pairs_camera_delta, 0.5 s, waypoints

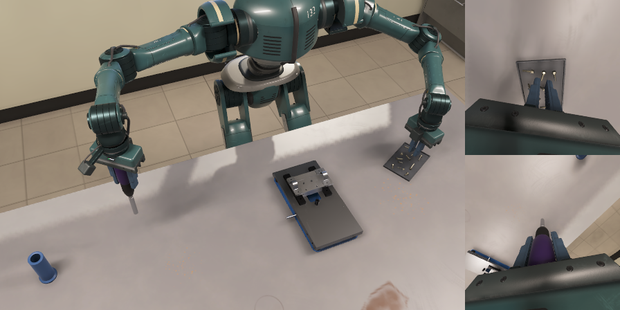R -261 62 1030, 1 66 75, -94 -24 22, 35. L 615 -15 1423, 0 66 75, 50 65 -57, 11. Base. Camera 1091, 0 -66 -75

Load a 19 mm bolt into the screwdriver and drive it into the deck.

R: position x=+0 y=-1 z=-1 grip=-35 | L: position x=+3 y=+5 z=+10 rotation rx=-0.1 ry=+0.1 rz=+0.1 | base forward=+0 left=+0 turn_left=+0.0
